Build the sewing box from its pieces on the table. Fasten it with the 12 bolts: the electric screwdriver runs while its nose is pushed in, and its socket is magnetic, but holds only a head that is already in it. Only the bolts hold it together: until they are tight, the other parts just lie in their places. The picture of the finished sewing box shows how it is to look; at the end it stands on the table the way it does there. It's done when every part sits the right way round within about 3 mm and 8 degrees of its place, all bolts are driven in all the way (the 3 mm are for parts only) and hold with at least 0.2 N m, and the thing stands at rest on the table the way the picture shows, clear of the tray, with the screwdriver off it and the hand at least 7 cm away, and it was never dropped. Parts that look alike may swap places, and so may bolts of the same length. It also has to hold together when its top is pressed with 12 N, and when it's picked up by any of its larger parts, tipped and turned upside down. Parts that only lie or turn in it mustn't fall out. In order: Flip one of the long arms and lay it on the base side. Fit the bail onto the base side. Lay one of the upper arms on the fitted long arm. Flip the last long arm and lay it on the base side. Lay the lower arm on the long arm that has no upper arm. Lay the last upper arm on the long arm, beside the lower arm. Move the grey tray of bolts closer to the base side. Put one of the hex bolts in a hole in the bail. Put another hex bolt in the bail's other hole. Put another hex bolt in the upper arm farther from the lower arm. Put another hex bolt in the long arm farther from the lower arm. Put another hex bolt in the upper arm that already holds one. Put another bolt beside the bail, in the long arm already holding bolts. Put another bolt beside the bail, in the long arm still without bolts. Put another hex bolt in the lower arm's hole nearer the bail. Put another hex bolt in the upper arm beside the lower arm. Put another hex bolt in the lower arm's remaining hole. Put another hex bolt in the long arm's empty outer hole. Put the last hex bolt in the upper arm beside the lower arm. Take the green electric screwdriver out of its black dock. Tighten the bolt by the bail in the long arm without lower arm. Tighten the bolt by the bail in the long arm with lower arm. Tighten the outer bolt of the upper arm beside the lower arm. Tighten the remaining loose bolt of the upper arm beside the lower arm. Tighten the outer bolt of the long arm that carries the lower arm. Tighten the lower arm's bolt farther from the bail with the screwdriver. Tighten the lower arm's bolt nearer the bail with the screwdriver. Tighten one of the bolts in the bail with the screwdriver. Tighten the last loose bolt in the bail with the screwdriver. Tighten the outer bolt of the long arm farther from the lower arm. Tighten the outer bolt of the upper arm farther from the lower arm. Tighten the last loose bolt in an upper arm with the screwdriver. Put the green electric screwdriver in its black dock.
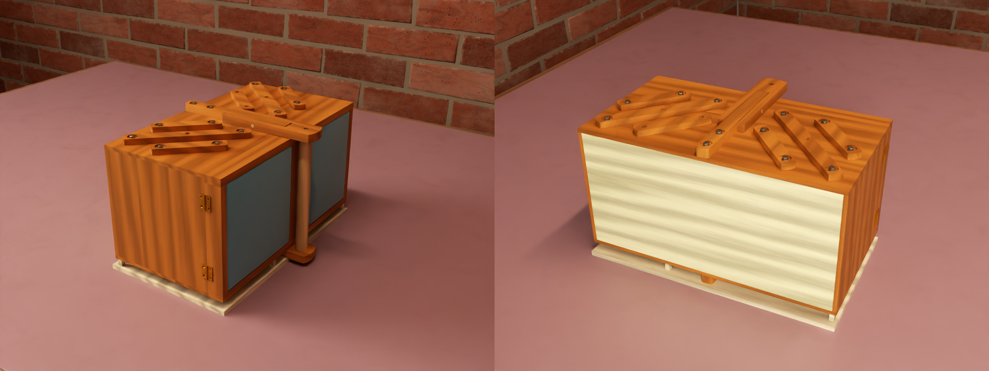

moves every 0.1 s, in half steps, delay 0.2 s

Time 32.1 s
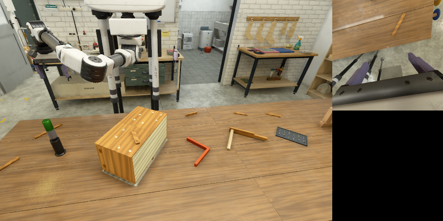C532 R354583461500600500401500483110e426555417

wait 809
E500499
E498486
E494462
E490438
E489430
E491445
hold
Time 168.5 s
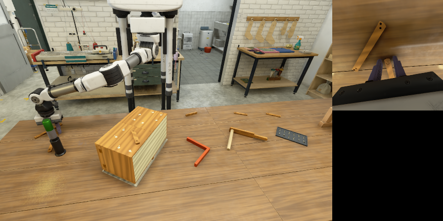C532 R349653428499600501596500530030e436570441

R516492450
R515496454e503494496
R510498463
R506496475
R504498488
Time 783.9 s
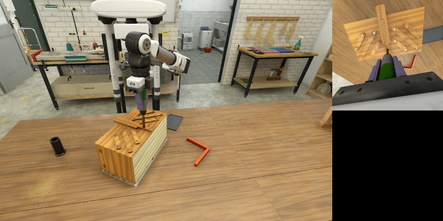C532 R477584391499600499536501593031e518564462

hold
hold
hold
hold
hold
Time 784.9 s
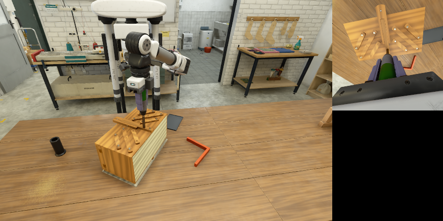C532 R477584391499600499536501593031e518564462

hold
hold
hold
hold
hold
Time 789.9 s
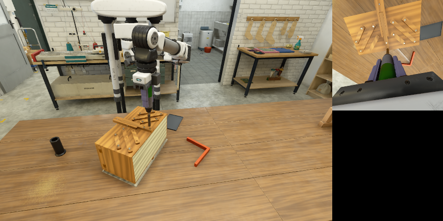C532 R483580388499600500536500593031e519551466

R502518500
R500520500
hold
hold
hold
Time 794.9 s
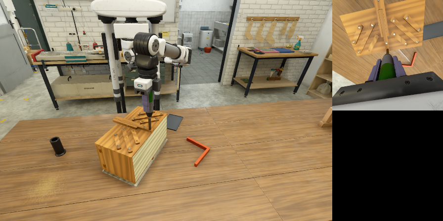C532 R484584388499600499536501593031e520554466

hold
hold
hold
hold
R500512500
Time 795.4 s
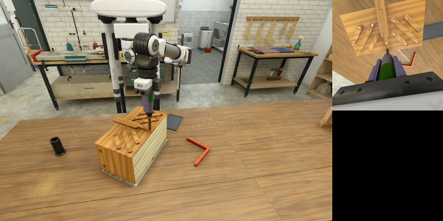C532 R484584388499600499536501593031e520554466

hold
hold
hold
hold
hold
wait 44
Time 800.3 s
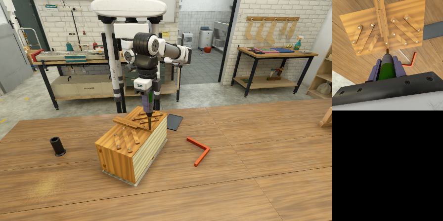C532 R484584388499600499536501593031e520554466

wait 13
R500504500
R500490500e497474504
R500480500e497456508
R500478500e497460508
R495470495e488458500
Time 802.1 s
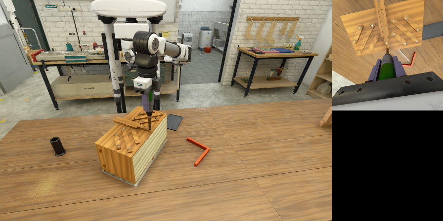C532 R484583388499600500536500593031e520552467

R485468479
R474464457e459470463
R465466440
R458476431
R455494426
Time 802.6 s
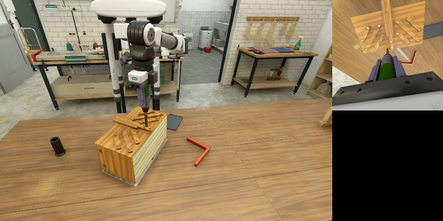C532 R479574380499600500536500593031e511541460

R457510428e428500444
R461522437
R469524451
R481522467
R491516482
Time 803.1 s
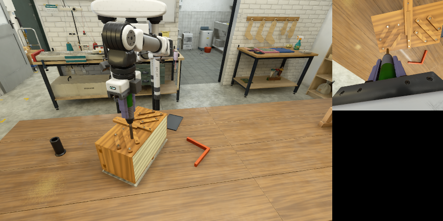C532 R468576363499600500536500593031e493542446

R497506493
hold
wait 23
R500500500
R500506498
R502512498
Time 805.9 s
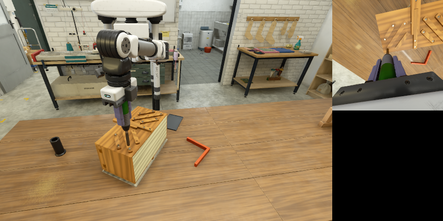C532 R467579360499600500536500593031e491543444

R502516498
R504516499
R502516498
R500520500
hold
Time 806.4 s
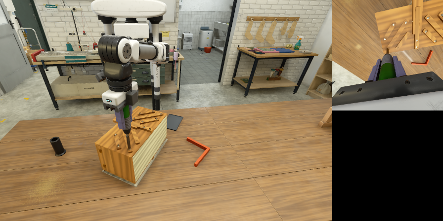C532 R468582360499600500536501593031e492545444

R500514498
hold
hold
R500512500
hold
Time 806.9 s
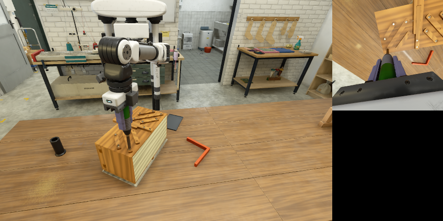C532 R468583360500600499536501593031e492546444

R500510500
hold
hold
R500512500
hold
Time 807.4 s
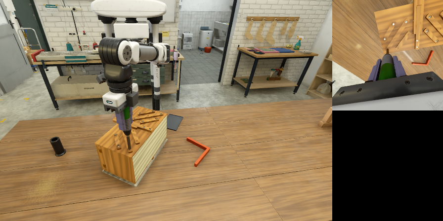C532 R468583360500600499536501593031e493546445

hold
hold
hold
R500512500
hold
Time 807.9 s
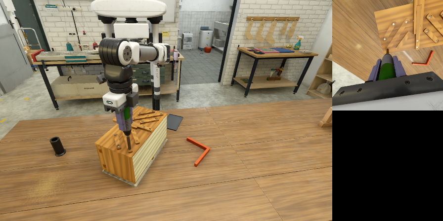C532 R468583360500600499536501593031e493546445

hold
hold
hold
hold
hold
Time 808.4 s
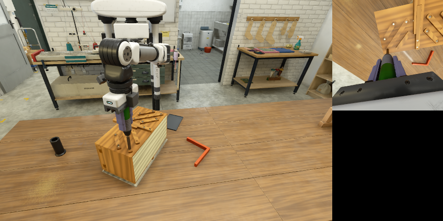C532 R468584360500600499536501593031e493546445

hold
Re473628465
hold
R504518501
hold
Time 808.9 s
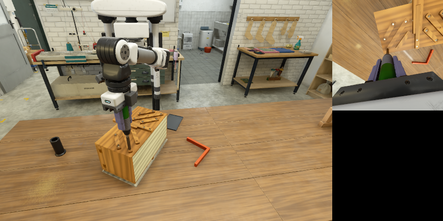C532 R467583360502600500538500593031e489558441

hold
R500512500
R500514500
hold
hold
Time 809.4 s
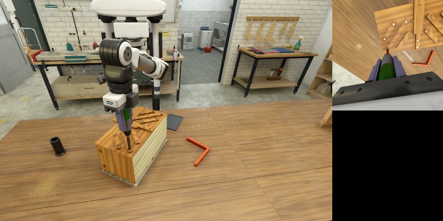C532 R468584360499600499536501593031e490562440

hold
R500512500
R500514500
hold
hold
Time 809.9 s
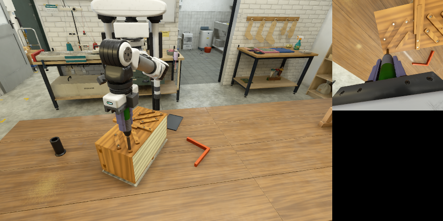C532 R468584360499600499536501593031e490562440

hold
hold
hold
hold
hold
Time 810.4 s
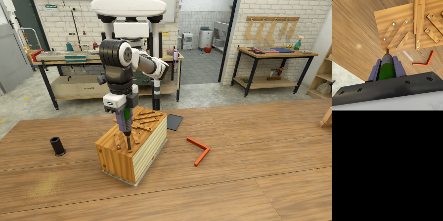C532 R468584360499600499536501593031e490562440

hold
R500514500
hold
hold
hold
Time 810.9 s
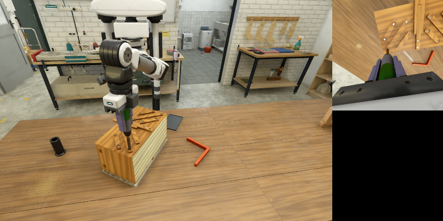C532 R468584360499600499536501593031e490562440

hold
hold
hold
hold
hold
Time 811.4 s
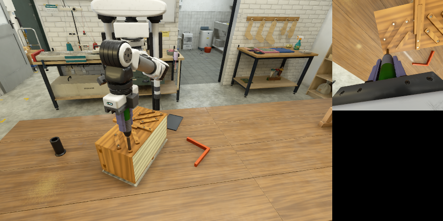C532 R468585360499600499536501593031e490562440

hold
R500514500
hold
hold
hold
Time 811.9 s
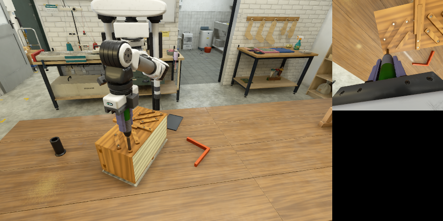C532 R468585360499600499536501593031e490563440

hold
hold
hold
hold
hold
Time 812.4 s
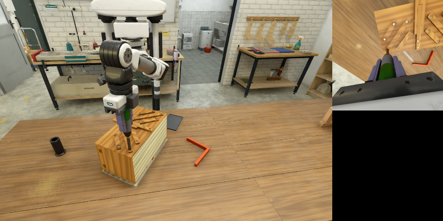C532 R468585360499600499536501593031e490563440

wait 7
R500508500
R500494500
R500480500e494478499
R500480500
R495478503
R478484509e502486502
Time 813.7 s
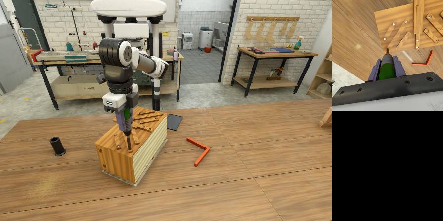C532 R468582360499600500536500593031e489560440

R464488512
R457488514e500488502
R457490514e500486502
R468494513
R478500509e502492502
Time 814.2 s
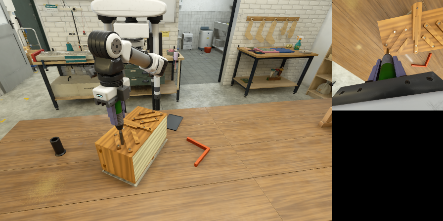C532 R459579363499600500536500593031e489556440

R489502504
hold
hold
hold
hold
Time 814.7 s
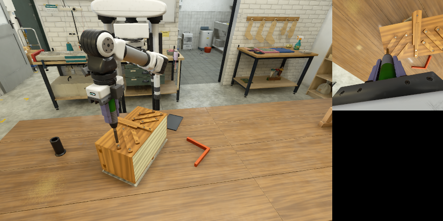C532 R456579364499600500536500593031e489556441

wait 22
R500504500
R502512498
R505518497
R502520498
R502520500
R502522500
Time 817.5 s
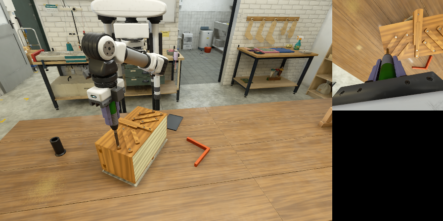C532 R457582364499600500536500593031e490557441

R502516498
R500514498
R498512498
hold
hold
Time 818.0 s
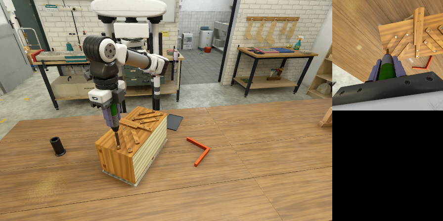C532 R457583364500600499536501593031e490558441

R500510500
hold
hold
R500512500
hold
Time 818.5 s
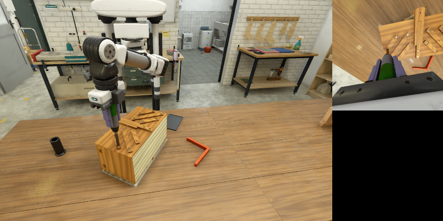C532 R457583364499600499536501593031e490558441

R500510500
hold
R500510500
R500512500
hold
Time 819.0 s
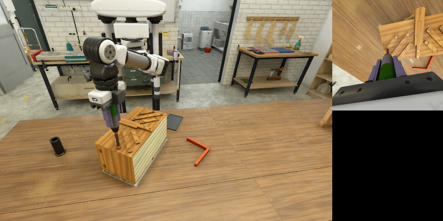C532 R457583364499600499536501593031e490559441

hold
hold
hold
hold
hold
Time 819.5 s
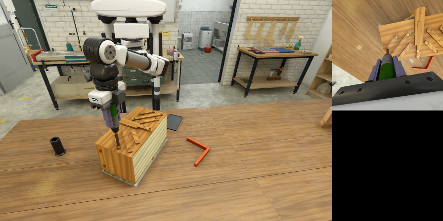C532 R457584364499600499536501593031e490559441

Re489530492
hold
hold
R500510500
R500512500
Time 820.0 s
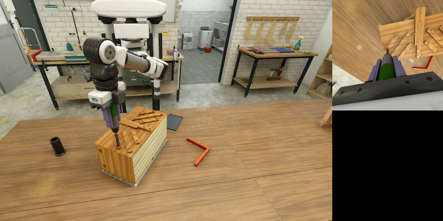C532 R457584364499600499536501593031e489562440

hold
hold
R500512500
hold
R500512500
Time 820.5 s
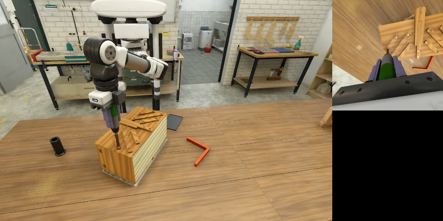C532 R457584364499600499536501593031e489562440

hold
R500512500
R500514500
hold
hold
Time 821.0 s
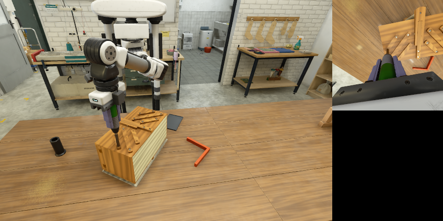C532 R457584364499600499536501593031e489562440

hold
hold
hold
hold
hold
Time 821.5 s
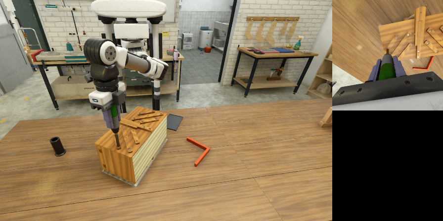C532 R457584364499600499536501593031e489563440

hold
hold
R500514500
hold
hold
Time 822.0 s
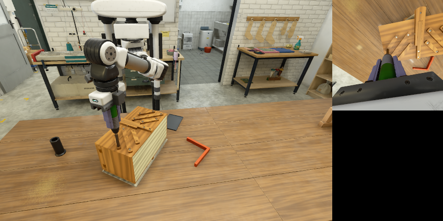C532 R457584364499600499536501593031e489563440

hold
hold
hold
hold
hold
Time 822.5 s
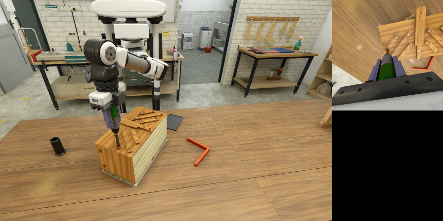C532 R457585364499600499536501593031e489563440

hold
R500514500
hold
hold
hold
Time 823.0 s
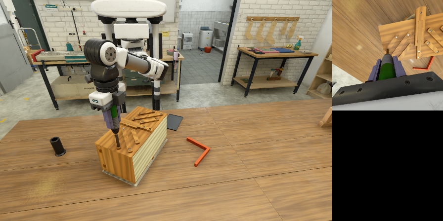C532 R457585364499600499536501593031e489563440

hold
hold
hold
hold
hold
hold
